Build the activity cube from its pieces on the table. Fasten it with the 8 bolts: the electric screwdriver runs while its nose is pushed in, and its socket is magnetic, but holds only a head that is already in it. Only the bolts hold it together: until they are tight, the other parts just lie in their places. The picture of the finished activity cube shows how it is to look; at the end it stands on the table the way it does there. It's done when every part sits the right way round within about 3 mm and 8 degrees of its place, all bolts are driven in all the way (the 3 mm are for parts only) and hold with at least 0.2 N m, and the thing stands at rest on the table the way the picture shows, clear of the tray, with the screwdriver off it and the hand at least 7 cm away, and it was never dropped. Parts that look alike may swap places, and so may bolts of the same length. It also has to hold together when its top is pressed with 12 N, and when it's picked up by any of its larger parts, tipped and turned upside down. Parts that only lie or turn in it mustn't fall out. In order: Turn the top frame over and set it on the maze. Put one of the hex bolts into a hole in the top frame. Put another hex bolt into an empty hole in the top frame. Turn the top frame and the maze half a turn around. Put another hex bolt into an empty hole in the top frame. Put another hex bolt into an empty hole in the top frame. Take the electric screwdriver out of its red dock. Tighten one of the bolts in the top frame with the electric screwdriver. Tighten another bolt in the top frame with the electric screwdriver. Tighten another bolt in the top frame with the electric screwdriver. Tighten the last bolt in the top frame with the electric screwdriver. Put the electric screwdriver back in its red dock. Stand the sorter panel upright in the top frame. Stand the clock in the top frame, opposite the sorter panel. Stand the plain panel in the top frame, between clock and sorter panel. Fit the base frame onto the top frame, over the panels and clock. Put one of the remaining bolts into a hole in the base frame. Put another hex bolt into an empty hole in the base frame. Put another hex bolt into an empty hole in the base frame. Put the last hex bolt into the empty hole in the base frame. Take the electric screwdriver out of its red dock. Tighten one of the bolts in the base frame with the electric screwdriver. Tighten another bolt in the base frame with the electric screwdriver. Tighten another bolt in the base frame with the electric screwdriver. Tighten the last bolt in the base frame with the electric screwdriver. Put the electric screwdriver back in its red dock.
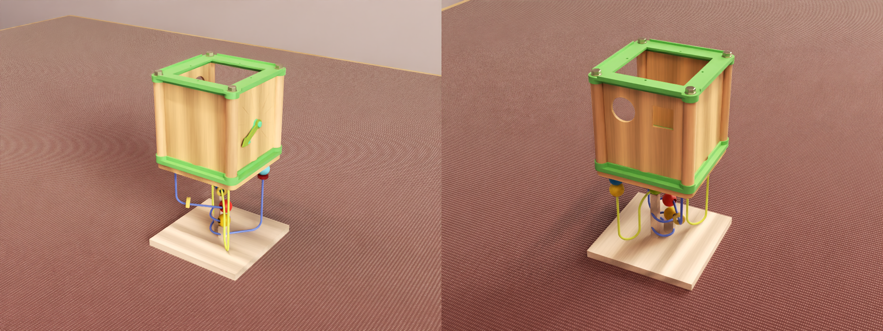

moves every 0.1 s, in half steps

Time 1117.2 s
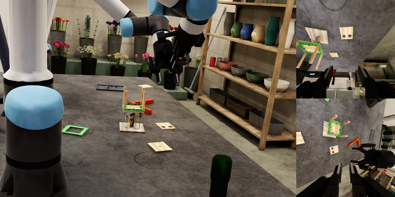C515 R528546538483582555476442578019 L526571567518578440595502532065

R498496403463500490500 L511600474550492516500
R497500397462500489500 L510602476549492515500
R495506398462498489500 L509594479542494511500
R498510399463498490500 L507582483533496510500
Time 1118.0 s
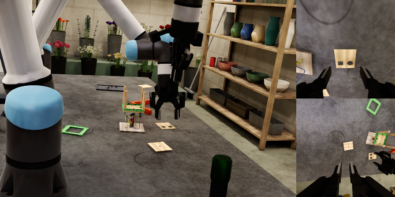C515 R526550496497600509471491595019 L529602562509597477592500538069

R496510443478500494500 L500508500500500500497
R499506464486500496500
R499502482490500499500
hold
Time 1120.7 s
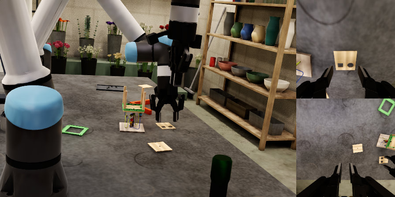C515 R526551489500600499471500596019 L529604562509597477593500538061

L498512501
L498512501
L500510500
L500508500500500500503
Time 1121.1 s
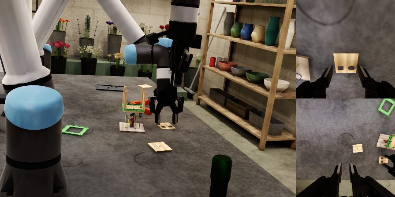C515 R526551489500600499471500596019 L528606562509597477593500538061

L500506500500500500503
L500504500
L500502500500500500496
L500502500
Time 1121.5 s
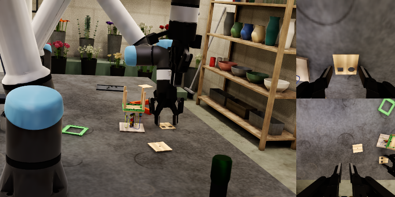C515 R526551489500600499471500596019 L528607562509597477593500538059

L500502500
L500504500
hold
L500504500
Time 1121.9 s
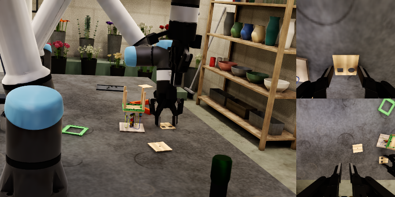C515 R526551489500600499471500596019 L528608562509597477593500538060

L500500500
hold
hold
hold
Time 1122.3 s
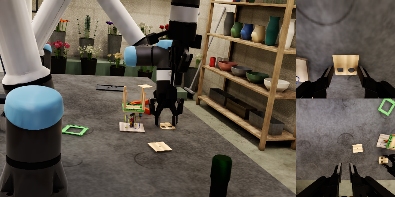C515 R526551489500600499471500596019 L528608562509597477593500538060

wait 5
L500500500500500500491
hold
hold
L498502501
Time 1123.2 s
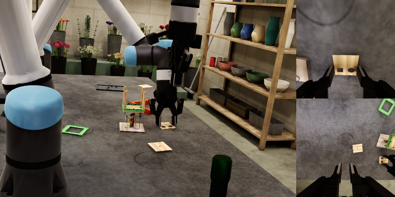C515 R526551489500600499471500596019 L528608562509597477593500538054

hold
hold
hold
L500502500
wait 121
R499500503 L500500500
R500496513505500502500 L500494500
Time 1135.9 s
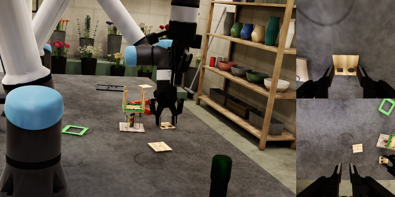C515 R526551489500600499471500596019 L528608562509597477593501538054

R504490528511500503500 L500482500
R506484549520500507500 L500468500
R506480570528500510500 L501456502499500498500
R505480586535500511500 L497442504492502498500
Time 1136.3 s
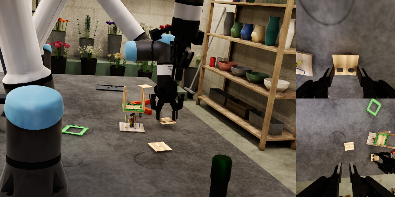C515 R527548499495599513471486595019 L528602562510597476593500538054

R507480596538500511500 L495428507484502495500
R509484600541500512500 L495418512474504494500
R509486600541500512500 L495412516466506491500
R508488598541500512500 L494410519460506490500
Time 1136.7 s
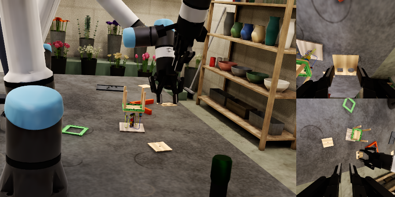C515 R528544520487591539474459587019 L527585564514591460594501535054

R509490600541500512500 L493408520457506487500
R509494597540500510500 L491412521455506488500
R507500596540500510500 L490410524457506487500
R502508588533502510500 L490412524459506488500
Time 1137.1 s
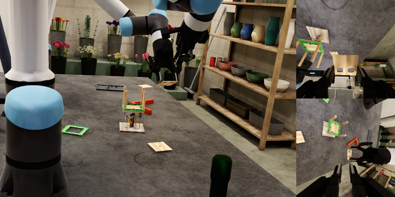C515 R530543541480576562478435573019 L525565569520572434595502531054

R499514573524502507500 L493424520465506489500
R495516557515500503500 L494444514473504492500
R492516541509500500500 L496466509484502495500
R494512526 L498484505492502498500
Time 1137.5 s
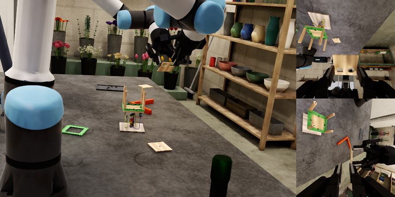C515 R529546554478568570480427565019 L524552572522556420596502528054

R496508514503502501500
L501500502
R499502503
hold
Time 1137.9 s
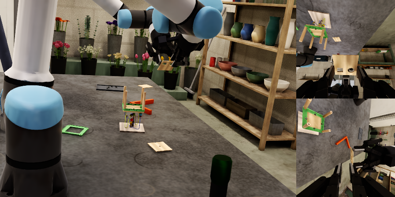C515 R529547556478567571481426564019 L524552572522555420596502528054

R500500500
hold
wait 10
R498498505
R496496509
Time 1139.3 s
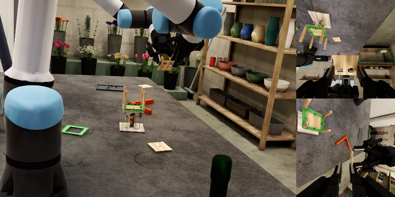C515 R529547557478567571481426564019 L524552572522555420596502528054

R494494514500498500500
R494494519502498499503
R494496522502500499503
R492500523500500500496
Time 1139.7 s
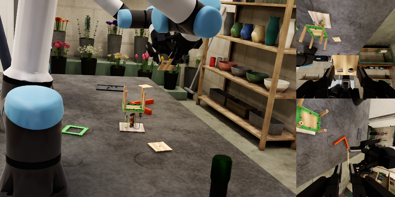C515 R528546561478567571480426564019 L524552572522555420596502528054

R492508523
R494514522500500500494
R493514520502500499504
R493514517
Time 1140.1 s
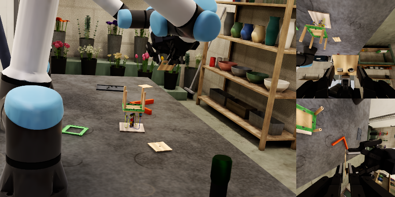C515 R526548565478567571480426564013 L524552572522555420596502528054

R495512512
R498508508
hold
hold
